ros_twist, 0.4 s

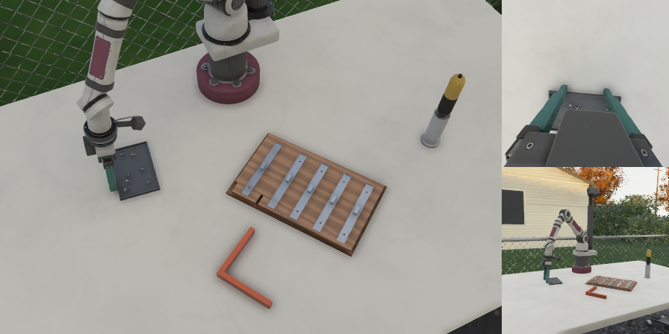R 171 -381 18, -1 -10 -100, -99 10 0, 70. Camera 942 -367 1071, -51 23 -83, 42 91 0

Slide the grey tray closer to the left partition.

twist: {linear: {x: 0.001, y: -0.008, z: 0.021}, angular: {x: 0.01, y: 0.00, z: 0.00}}
gripper: {position: 0.070}
